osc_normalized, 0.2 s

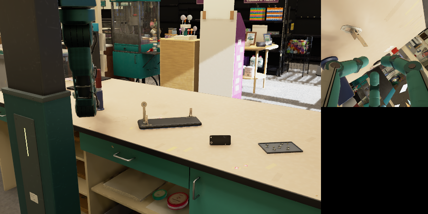R 406 395 91, 27 78 -56, -12 60 79, 27, tips 0 -21 152, 19 11 153, -19 11 152. Base. Camera -728 -957 543, 78 56 -28, 58 -81 -1

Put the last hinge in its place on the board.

[-0.005, 0.000, -0.005, 0.148, 0.186, -0.347, 0.63, 0.000, 0.000, 0.000, 0.000, 0.000, 0.000, 0.000, 0.000, 0.000, 0.000, 0.000, 0.000]
